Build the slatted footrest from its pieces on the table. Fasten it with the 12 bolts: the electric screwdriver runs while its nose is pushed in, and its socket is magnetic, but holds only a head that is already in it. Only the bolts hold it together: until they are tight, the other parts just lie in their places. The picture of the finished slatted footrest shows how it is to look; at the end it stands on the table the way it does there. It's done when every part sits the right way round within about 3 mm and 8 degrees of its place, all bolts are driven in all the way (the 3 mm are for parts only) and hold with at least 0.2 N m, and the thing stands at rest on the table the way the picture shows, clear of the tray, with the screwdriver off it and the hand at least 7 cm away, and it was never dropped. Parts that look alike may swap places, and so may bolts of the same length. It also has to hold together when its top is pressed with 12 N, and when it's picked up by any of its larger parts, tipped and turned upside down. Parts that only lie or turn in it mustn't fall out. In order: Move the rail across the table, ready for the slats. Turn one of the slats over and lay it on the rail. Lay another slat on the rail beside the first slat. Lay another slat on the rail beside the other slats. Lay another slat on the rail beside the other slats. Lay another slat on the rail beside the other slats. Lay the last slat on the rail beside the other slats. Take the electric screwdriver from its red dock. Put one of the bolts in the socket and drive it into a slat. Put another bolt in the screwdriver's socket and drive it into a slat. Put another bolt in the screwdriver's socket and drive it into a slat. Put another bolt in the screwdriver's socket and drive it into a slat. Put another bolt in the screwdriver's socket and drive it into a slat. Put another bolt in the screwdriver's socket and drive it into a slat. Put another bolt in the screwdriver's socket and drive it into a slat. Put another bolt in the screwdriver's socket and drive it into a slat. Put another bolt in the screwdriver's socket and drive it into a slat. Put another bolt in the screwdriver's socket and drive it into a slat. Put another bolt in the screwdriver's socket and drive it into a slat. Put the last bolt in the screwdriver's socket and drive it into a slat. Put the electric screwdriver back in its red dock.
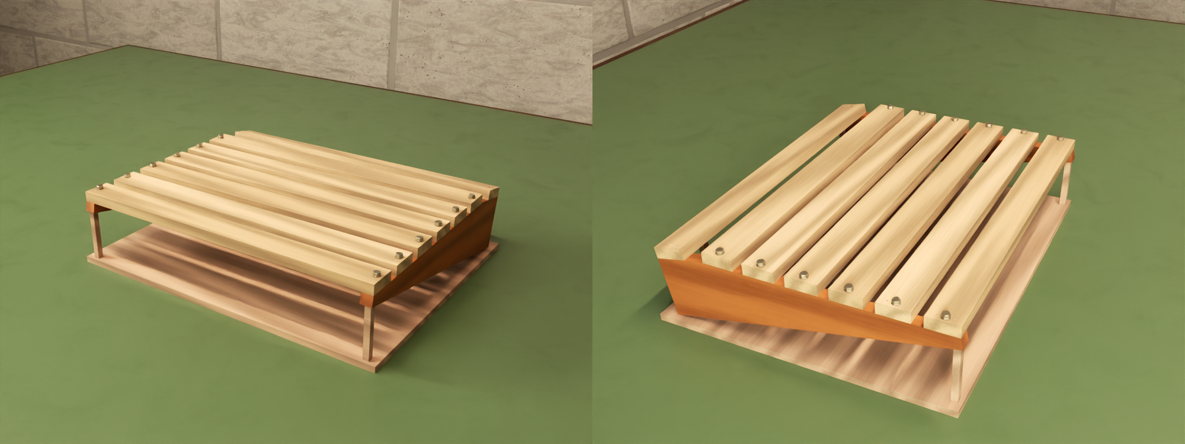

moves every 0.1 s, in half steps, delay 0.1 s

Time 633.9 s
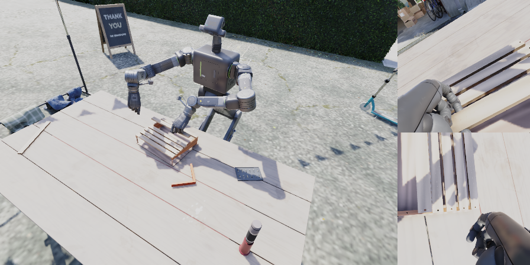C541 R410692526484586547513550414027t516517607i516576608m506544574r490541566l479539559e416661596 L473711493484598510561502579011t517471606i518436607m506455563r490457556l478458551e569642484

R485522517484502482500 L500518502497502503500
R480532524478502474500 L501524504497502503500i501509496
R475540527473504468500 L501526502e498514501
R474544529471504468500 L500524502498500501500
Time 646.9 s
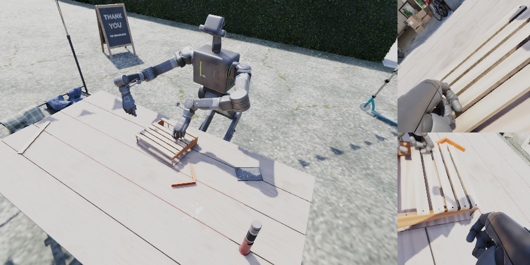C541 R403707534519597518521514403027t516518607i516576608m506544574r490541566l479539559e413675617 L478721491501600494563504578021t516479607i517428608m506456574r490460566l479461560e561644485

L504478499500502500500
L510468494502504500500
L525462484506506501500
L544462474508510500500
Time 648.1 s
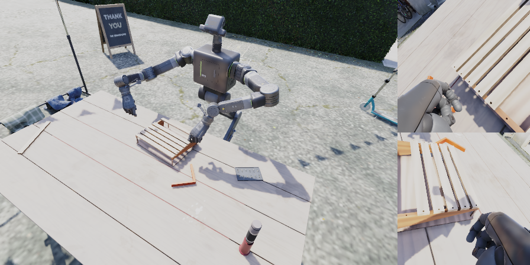C541 R404707534519597518521514403027t516518607i516576608m506544574r490541566l479539559e414675617 L509709471505599516581486557021t516479607i517428608m506456574r490460566l479461560e604635488

L547490470511514499500
L529492483507508498500
L514494493
hold
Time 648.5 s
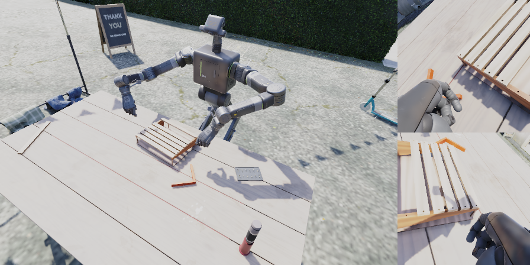C541 R404707534519597518521514403027t516518607i516576608m506544574r490541566l479539559e413675617 L517708466507597522585482549021t516479607i517428608m506456574r490460566l479461560e608635490

L501498502
hold
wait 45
B499497502
B498492506
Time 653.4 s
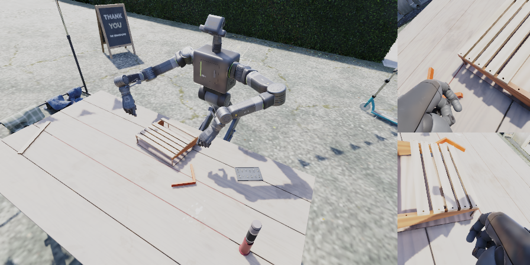C541 R404707534519597518521514403027t516518607i516576608m506544574r490541566l479539559e413675617 L518708466508597523585482549021t516479607i517428608m506456574r490460566l479461560e608635491

B496485512
B494478517
B492471522
B491465527
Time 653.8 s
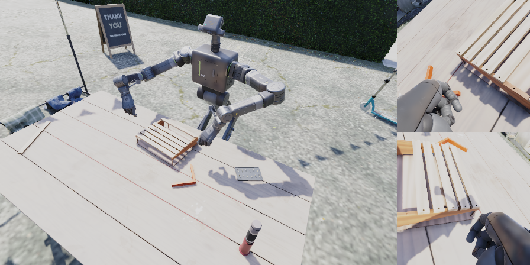C541 R402707534518597519525514404027t516518607i516576608m506544574r490541566l479539559e407675619 L519708470507597523583482552021t516479607i517428608m506456574r490460566l479461560e608635501

B489458531
B488452536
B487448540
B487443544
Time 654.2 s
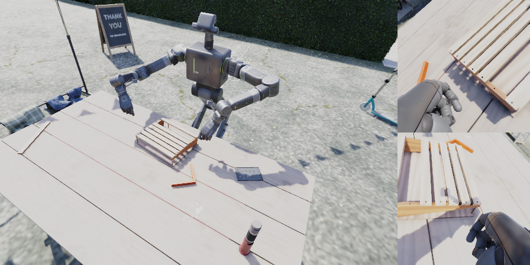C541 R397707536516597520534514407027t516517607i516576608m506544574r490541566l479539559e393675620 L519708484504597523578482560021t516479607i517428608m506456574r490460566l479461560e605635524

B485438547
B485435549
B484433551
B484430553
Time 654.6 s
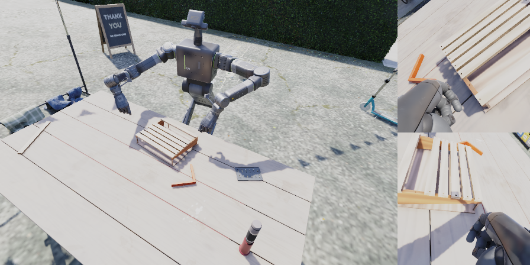C541 R389707538513597522546514412027t516517607i516576608m506544574r490541566l479539559e374675620 L518708503501597524569482570021t516479607i517428608m506456574r490460566l479461560e597635555

B483427555
B483427555
B484428555
B484428555
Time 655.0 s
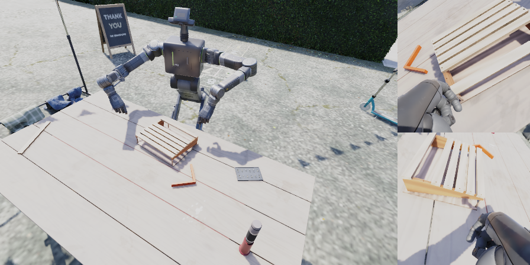C541 R382707538510597524558514420027t516517607i516576608m506544574r490541566l479539559e357675618 L514708522498597524558482579021t516479607i517428608m506456574r490460566l479461560e586635581

R500500500 B484429554
B484431552
B484433550
B485436549
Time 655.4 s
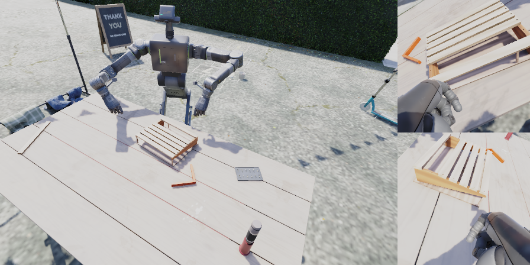C541 R373707537506597525570514430027t516517607i516576608m506544574r490541566l479539559e336675612 L506708542494597523545482588021t516479607i517428608m506456574r490460566l479461560e569635611

B486441545
B487445542
B488451537
B489456534
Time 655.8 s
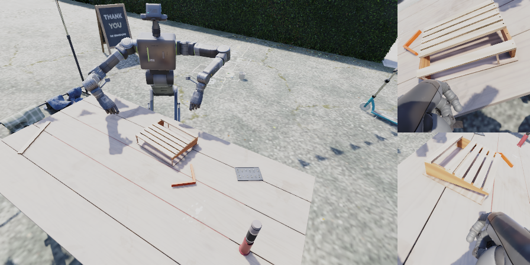C541 R366707535503597526579514440027t516517607i516576608m506544574r490541566l479539559e319675605 L497708558491597522533482593021t516479607i517428608m506456574r490460566l479461560e550635635

B490462529
B491468524
B493475519
B495481515
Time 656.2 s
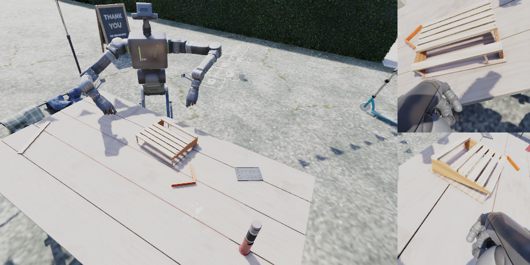C541 R361707533501597526584514448027t516518607i516576608m506544574r490541566l479539559e307675598 L489708568489597521524482595021t516479607i517428608m506456574r490460566l479461560e534635651

B497488509
B500494504
B507493501
B517487500
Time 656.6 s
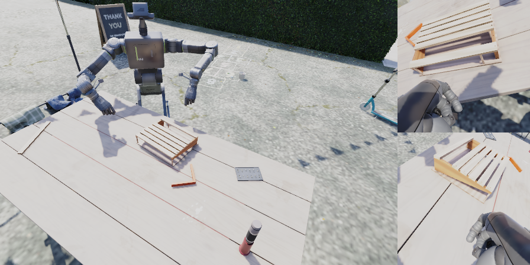C541 R360707532500597526585514450027t516517607i516576608m506544574r490541566l479539559e305675596 L487708570489597521521482596021t516479607i517428608m506456574r490460566l479461560e531635654

B524480500
B523481500
B512489499
hold
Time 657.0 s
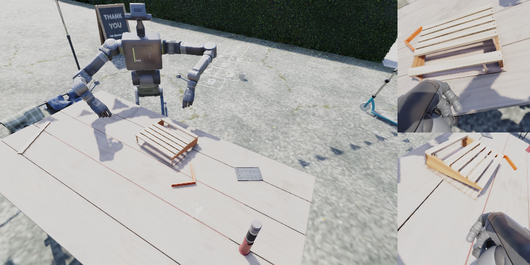C541 R355708522500597526585514450027t516518607i516576608m506544574r490541566l479539559e300675587 L483708561489597521521482596021t516479607i517428608m506456574r490460566l479461560e526635644

hold
hold
hold
hold
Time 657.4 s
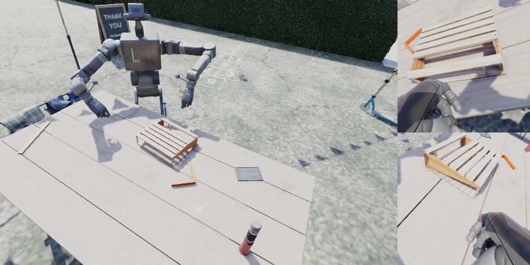C541 R355706524500597525585514450027t516517607i516576608m506544574r490541566l479539559e300675586 L483707562488597520522483596021t516479607i517428608m506456574r490460566l479461560e525635644

hold
hold
hold
hold
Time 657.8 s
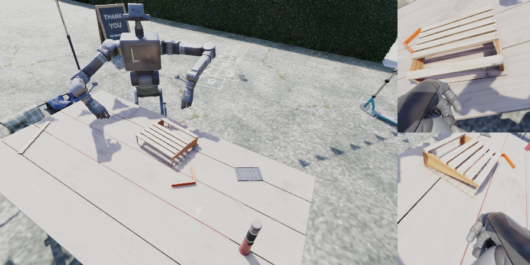C541 R354708522500597526585514450027t516517607i516576608m506544574r490541566l479539559e300675586 L482708560489597521522482596021t516479607i517428608m506456574r490460566l479461560e525635643

hold
hold
hold
hold
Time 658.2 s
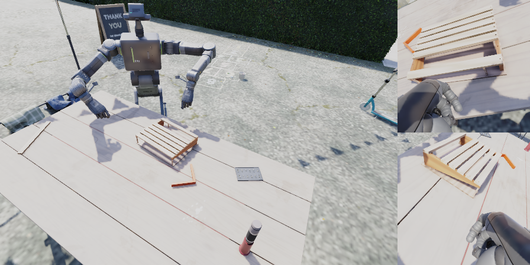C541 R354707522500597526585514450027t516518607i516576608m506544574r490541566l479539559e300675586 L482708560489597521522482596021t516479607i517428608m506456574r490460566l479461560e525635643

hold
hold
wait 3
R491498502500506500500
R481498503500512502500
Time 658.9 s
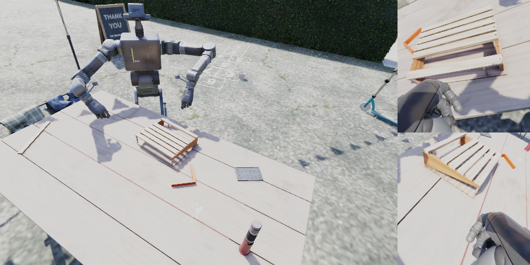C541 R354707522500597526585514449027t516518607i516576608m506544574r490541566l479539559e299675586 L482708560489597521522482596021t516479607i517428608m506456574r490460566l479461560e525635643

R460500504499526504500
R441502506497538505500
R419504509496552507500
R404502511498560508500
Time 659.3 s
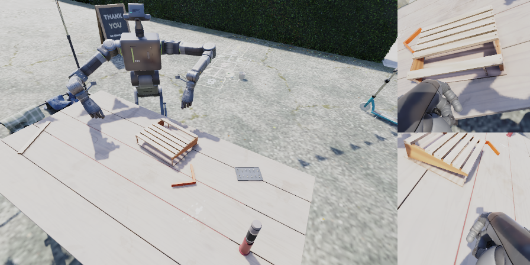C541 R346708523502597525573515433027t516518607i516576608m506544574r490541566l479539559e293675591 L482708560488597521522482596021t516479607i517428608m506456574r490460566l479461560e525635643

R399502510498566508500
R397504509498568510500
R399506508498568510500
R402506506498568510500
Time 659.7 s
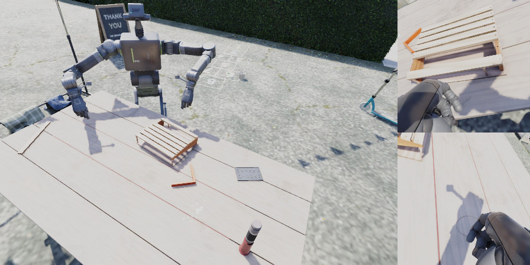C541 R323709524507598520529517406027t516518607i516576608m506544574r490541566l479539559e277672606 L482708560489597521522482596021t516479607i517428608m506456574r490460566l479461560e525635643

R401508508498566510500
R399508510496566509500
R398506512498568510500
R400504512498568510500
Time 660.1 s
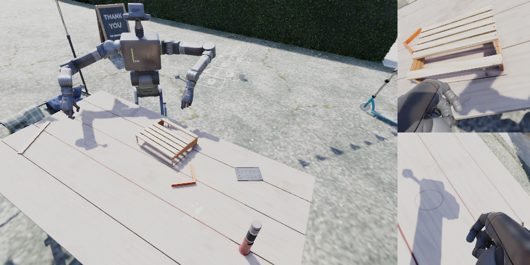C541 R305711526509599515488516402027t516518607i516576608m506544574r490541566l479539559e271668613 L482708560489597521522482596021t516479607i517428608m506456574r490460566l479461560e525635643

R402504511497568512500
R402504511497568512500
R403504509498566510500
R401502508498568510500
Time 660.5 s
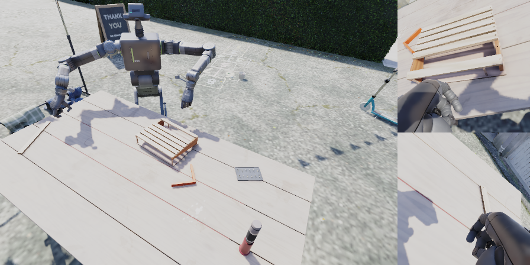C541 R282712528507599508439511421027t516518607i516576608m506544574r490541566l479539559e266663619 L482708560489597521522482596021t516479607i517428608m506456574r490460566l479461560e525635643

R403504509498568510500
R403504509497568512500e504502491
R403506509497566512500
R405504509498566510500
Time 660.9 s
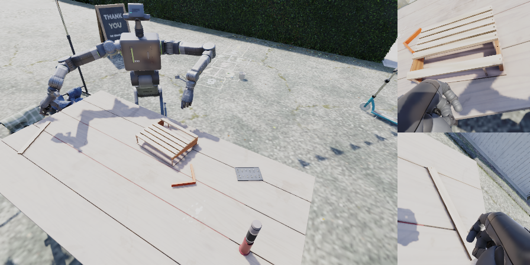C541 R262713529503600503410504457027t516518607i516576608m506544574r490541566l479539559e267663617 L482708560489597521522482596021t516479607i517428608m506456574r490460566l479461560e525635643

R414506507498562510500
R422504505498556508500
R441504504498542508500
R458500502499528506500
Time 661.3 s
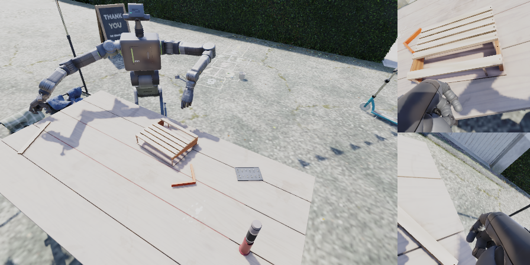C541 R246715531499600501400500494027t516518607i516576608m506544574r490541566l479539559e271667612 L482708560489597521522482596021t516479607i517428608m506456574r490460566l479461560e525635643

R477498502499516504500
hold
hold
hold
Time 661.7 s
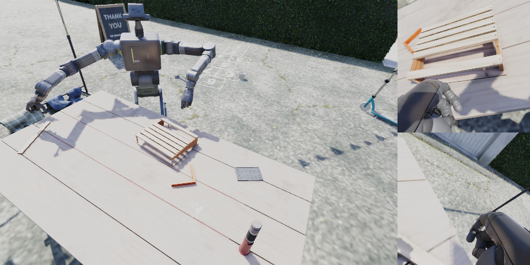C541 R243715531498600501400498501027t516518607i516576608m506544574r490541566l479539559e272667610 L482708560489597521522482596021t516479607i517428608m506456574r490460566l479461560e525635643

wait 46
R501500502
R501512502
R503528505
R504552507
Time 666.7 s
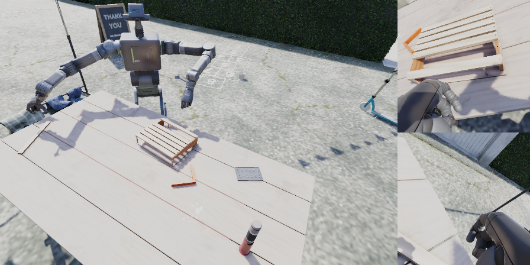C541 R243717531498600501400498501027t516518607i516576608m506544574r490541566l479539559e272668610 L482708560489597521522482596021t516479607i517428608m506456574r490460566l479461560e525635643

R504568509
R502576509
R500572508
R501558504
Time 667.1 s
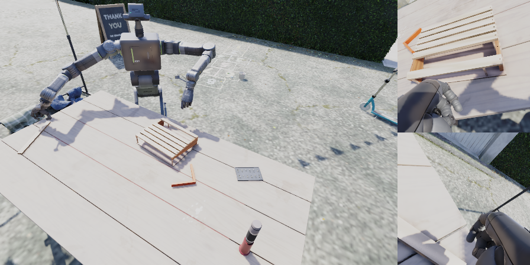C541 R243730532498600501400498501027t516518607i516576608m506544574r490541566l479539559e274672611 L482708560489597521522482596021t516479607i517428608m506456574r490460566l479461560e525635643

R500542502
R501526502
R501516502
hold
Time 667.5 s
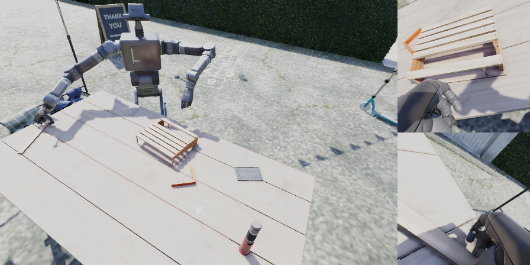C541 R243739533498600501400498501027t516518607i516576608m506544574r490541566l479539559e276677611 L482708560489597521522482596021t516479607i517428608m506456574r490460566l479461560e525635643

R501500502
hold
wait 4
R500496500
R500494500
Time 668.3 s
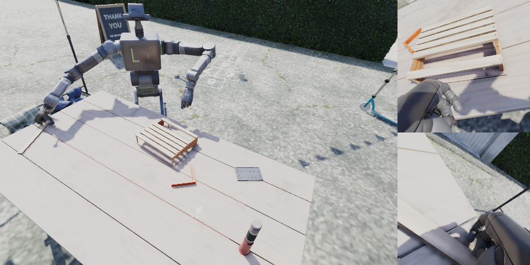C541 R243739533498600501400498501027t516518607i516576608m506544574r490541566l479539559e276677611 L482708560489597521522482596021t516479607i517428608m506456574r490460566l479461560e525635643

hold
R501496502
Rt501505500i501496500
Rt500503500i500497499
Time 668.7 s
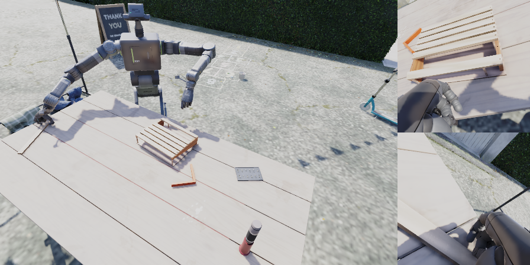C541 R243739533498600501400498501026t516518607i516575608m506544574r490541566l479539559e276677611 L482708560489597521522482596021t516479607i517428608m506456574r490460566l479461560e525635643

Rt501505499i501495498m500500497r500500498l500501498
Rt501507498i501493497r500500497l501500497
R501494502t501507498i501493498m500500497l501500497
Rm500500497r500500497l501500497
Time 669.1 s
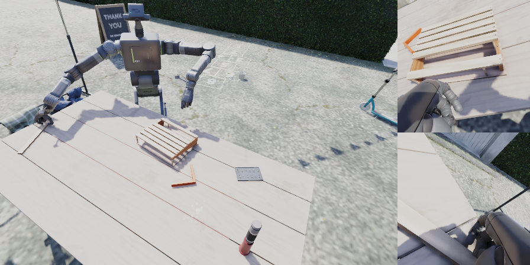C541 R243739533498600501400498501015t517526605i518567605m506544571r490541563l479539557e276676611 L482708560489597521522482596021t516479607i517428608m506456574r490460566l479461560e525635643

R500496502t500503500m500500497r500500497
Rt500504500i500497500m500500497l500500498
Rt500504499i500496500m500500497r500501497l500500498
R502496500t501506499i501495500m500500497l500500498
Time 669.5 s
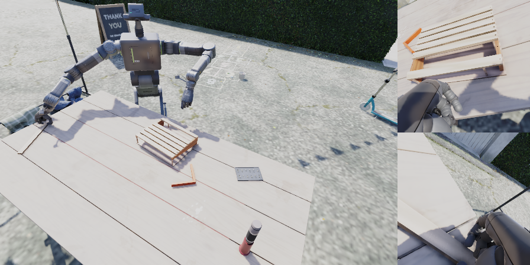C541 R243739533498600501400498501012t517528606i518566606m506544568r490540561l479539555e276676611 L482708560489597521522482596021t516479607i517428608m506456574r490460566l479461560e525635643

Rt501507498i501494499m500500497r500501497l500501498
Ri501493498m500500497r500501497
R502496500t501508497l500501499
Rm500501498r500501498l500501499
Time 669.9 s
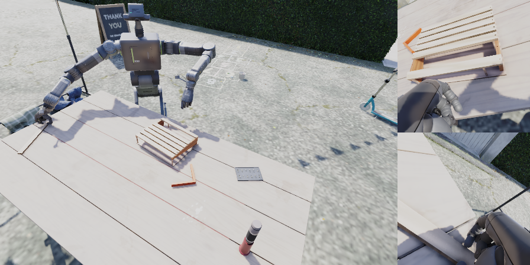C541 R243738533498600501400498501011t517528606i518565606m506544564r490542557l479540552e276676611 L482708560489597521522482596021t516479607i517428608m506456574r490460566l479461560e525635643

R500496502t501507498i501495499r500501499
Ri500497500l500501499
R501498502t500502500
R502498500t500503499i500497500
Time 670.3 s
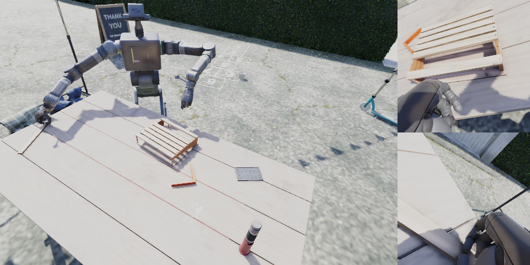C541 R243738533498600501400498501000t518537604i519557605m506545563r490543556l478541551e276676611 L482708560489597521522482596021t516479607i517428608m506456574r490460566l479461560e525635643

Rt500503499i501496500
Rt500504499
Rt500504500i501496500
hold
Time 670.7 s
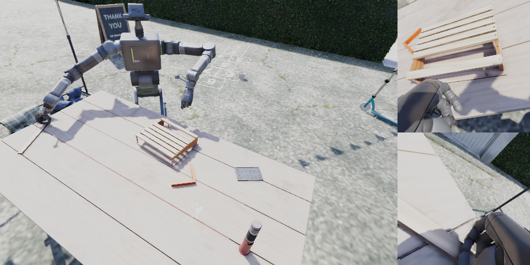C541 R243738533498600501400498501000t518541603i520553605m506545563r490543556l478541551e276676611 L482708560489597521522482596021t516479607i517428608m506456574r490460566l479461560e525635643

Rt500504499i500496499
Rt500504499
Rt500505498i500495498
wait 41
Rt501503499i501497498m500500501l500500501
R501496502t499493502i499508501m500500502r500499502
R502494500t497482503i497519501m500500506r500498507l501498505
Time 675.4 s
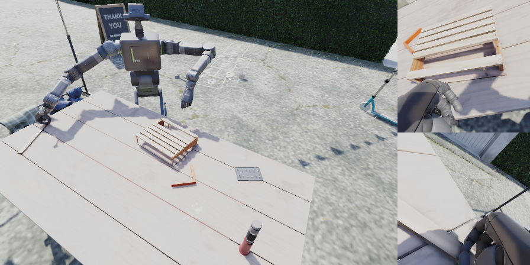C541 R243738533498600501400498501000t518541605i519553606m506545563r490543556l478541551e276676611 L482708560489597521522482596021t516479607i517428608m506456574r490460566l479461560e525635643

Rt498478503i497522502m500499506r500498509l501498508
R498496501m500500506
R495500503t499490501i499507500m500500505r500500504
R495502505t500496499m500499505
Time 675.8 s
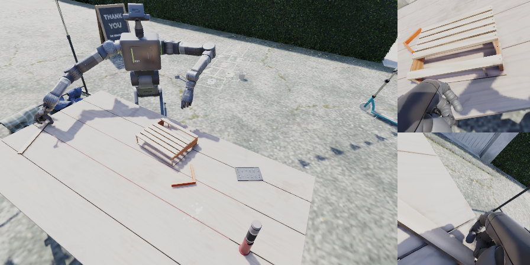C541 R243738533498600501400498501026t516519608i516575608m506544571r490540565l479539559e276676611 L482708560489597521522482596021t516479607i517428608m506456574r490460566l479461560e525635643

R497502503
R500502502
hold
hold
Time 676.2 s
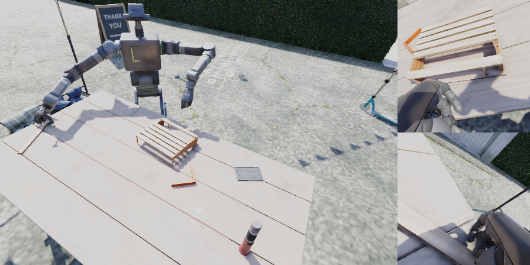C541 R242739533498600501400498501027t516517607i516576608m506543574r490541566l479539559e276676611 L482708560489597521522482596021t516479607i517428608m506456574r490460566l479461560e525635643

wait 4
R500500502
hold
R501500502
hold
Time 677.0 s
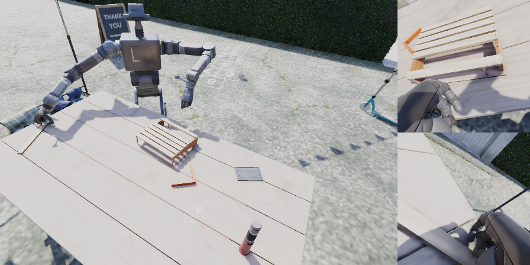C541 R242739533498600501400498501027t516517607i516576608m506543574r490541566l479539559e276677611 L482708560489597521522482596021t516479607i517428608m506456574r490460566l479461560e525635643

R502500500
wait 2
Rt501505500i501495500
R501498502t500502499i500498499
Rt501504499i501496499m500500498r500500498l500500499
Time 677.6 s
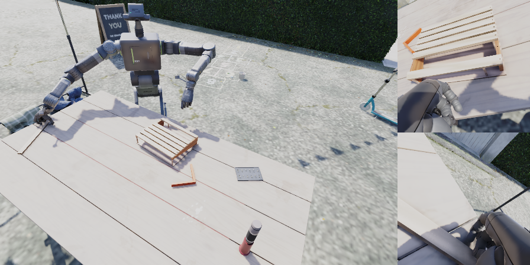C541 R242740533498600501400498501024t516519607i517574608m506543574r490541566l479539559e276677611 L482708560489597521522482596021t516479607i517428608m506456574r490460566l479461560e525635643

Rt501506499i501494498m500500497r500500497l500500497
Rm500500497
Rt500505499m500500497r500500497
Ri500498500m500500497r500500497l501501498
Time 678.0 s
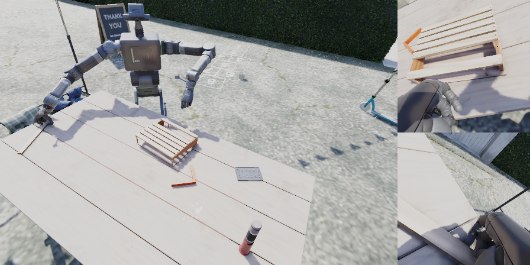C541 R242740533498600501400498501015t517525606i518568606m506543571r490541563l479539557e276677611 L482708560489597521522482596021t516479607i517428608m506456574r490460566l479461560e525635643

Rt500504499i500497500m500500497l501501498
R500498502i500496500m500500497r500500497l500501498
R500500502t501505499i501495499m500500497l500500498
Rt501504500i501496500m500500497r500501497l500500498
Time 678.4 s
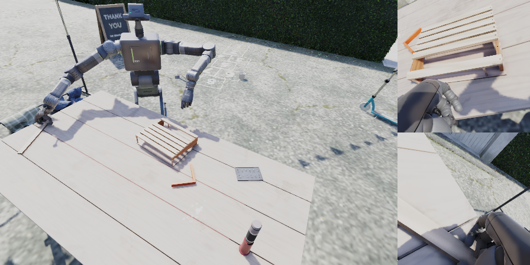C541 R242740533498600501400498501012t517528605i518566606m506543568r490541560l479540555e276677611 L482708560489597521522482596021t516479607i517428608m506456574r490460566l479461560e525635643

Rt500503500i500498500m500500497l500500498
Rt500505499i500496499m500501498
R500502500i500495498m500501498r499501498l500501499
Rt501506498i501495498l500501499
